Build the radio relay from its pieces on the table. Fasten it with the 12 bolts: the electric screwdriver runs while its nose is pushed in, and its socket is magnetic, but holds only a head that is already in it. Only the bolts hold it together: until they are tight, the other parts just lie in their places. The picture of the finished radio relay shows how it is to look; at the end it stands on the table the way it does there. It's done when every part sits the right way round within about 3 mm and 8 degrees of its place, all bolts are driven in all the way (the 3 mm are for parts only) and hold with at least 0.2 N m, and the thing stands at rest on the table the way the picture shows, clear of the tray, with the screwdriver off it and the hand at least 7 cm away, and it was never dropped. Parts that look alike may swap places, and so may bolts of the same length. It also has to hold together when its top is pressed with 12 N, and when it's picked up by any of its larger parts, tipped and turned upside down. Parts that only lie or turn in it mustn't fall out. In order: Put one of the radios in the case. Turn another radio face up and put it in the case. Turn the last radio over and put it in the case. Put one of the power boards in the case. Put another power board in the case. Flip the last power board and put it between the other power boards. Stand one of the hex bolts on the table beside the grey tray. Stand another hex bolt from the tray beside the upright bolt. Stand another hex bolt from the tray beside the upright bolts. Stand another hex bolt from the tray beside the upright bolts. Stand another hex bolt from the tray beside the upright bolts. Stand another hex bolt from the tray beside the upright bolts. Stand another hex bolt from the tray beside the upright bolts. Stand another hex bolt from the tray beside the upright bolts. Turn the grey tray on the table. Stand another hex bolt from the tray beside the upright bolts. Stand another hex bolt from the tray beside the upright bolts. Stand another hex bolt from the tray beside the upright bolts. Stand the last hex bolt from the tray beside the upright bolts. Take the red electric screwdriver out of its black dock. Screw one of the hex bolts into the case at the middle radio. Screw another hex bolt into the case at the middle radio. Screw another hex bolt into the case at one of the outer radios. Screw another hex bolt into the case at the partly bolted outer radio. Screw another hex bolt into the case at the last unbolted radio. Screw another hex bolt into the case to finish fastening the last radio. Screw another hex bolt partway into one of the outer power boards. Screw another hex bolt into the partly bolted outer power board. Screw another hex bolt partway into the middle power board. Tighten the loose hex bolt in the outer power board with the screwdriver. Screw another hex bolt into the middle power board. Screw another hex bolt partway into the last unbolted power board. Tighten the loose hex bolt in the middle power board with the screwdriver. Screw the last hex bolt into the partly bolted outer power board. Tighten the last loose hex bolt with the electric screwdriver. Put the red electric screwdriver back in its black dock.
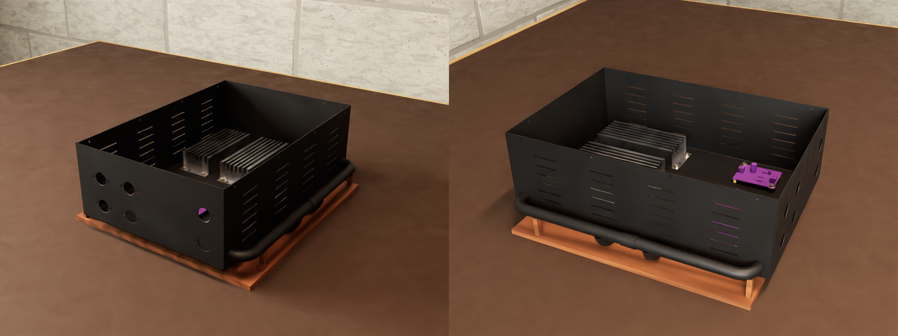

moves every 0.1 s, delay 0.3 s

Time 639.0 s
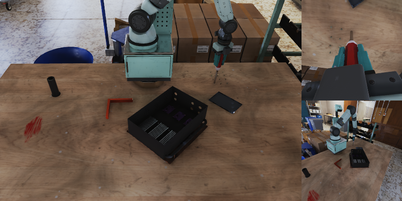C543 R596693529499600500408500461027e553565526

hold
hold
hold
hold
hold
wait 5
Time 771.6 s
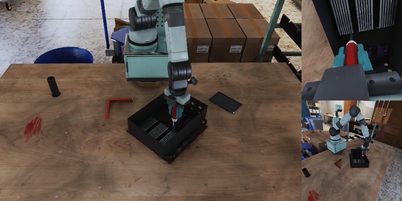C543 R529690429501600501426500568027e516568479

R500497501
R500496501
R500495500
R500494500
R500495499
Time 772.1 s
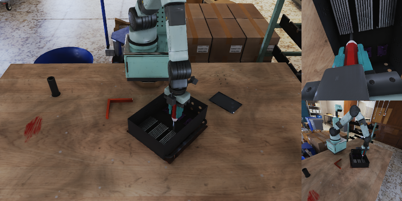C543 R529689429501600501426500568027e518568480

hold
hold
hold
hold
hold
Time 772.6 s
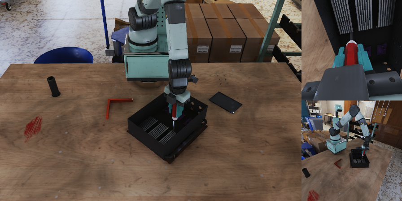C543 R529687429501600501426500568027e518567481

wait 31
R500494500
R501483501
R501471501
R501463501
R502461501
R505464503500499500500
R510469506500498500500
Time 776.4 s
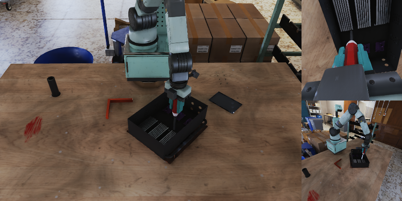C543 R530681429501600501426500568027e517564484

R518473509500496500500
R525478513500495500500
R530484516500494500500
R535488520500492500500
R539492523500491500500
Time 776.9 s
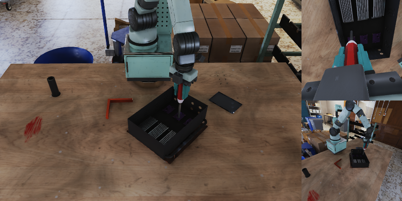C543 R535663432501600501424500565027e515556494

R545493527500490500500
R545493529500490500500
R546494531500489500500
R547495535500489500500
R545497537500489500500
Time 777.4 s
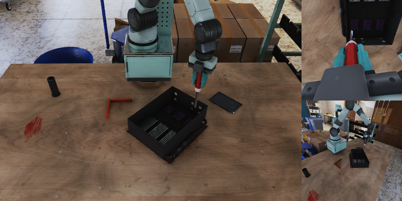C543 R555658444500600501415500553027e520553501

R543497541500489500500
R539497542500489500500
R537498545500489500500
R535501546500489500500
R533504547500489500500
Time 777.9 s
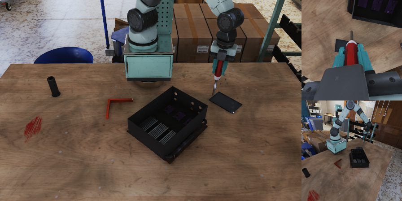C543 R577656462500600500406500535027e527553509

R530509548500489500500
R527514548500489500500
R522520546500490499500
R519524548500490499500
R515526547500490500500
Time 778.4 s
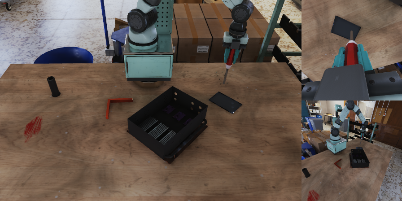C543 R594659486500600500401500517027e534553516

R514527547500490500500
R514528547500491500500
R512529545500492500500
R511528539500493500500
R509524531500494500500
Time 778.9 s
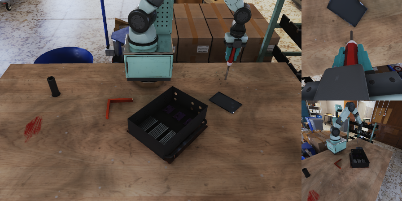C543 R603672510500600500400500499027e543557523

R507521524500495500500
R505518517500496499500
R503517511
R501516504
R500514501
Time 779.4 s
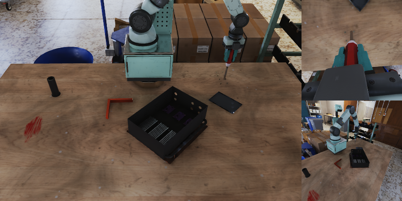C543 R608685527500600499401500488027e554564529

R500507500
hold
hold
hold
hold
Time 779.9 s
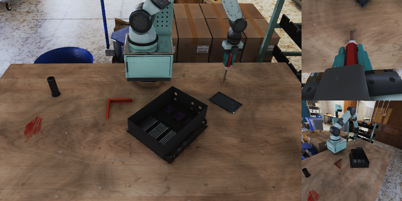C543 R608692529501600499401501487027e558568530

hold
hold
hold
hold
hold
R500500500500500501500
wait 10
R497499500
R495499500
R494499500500500499500
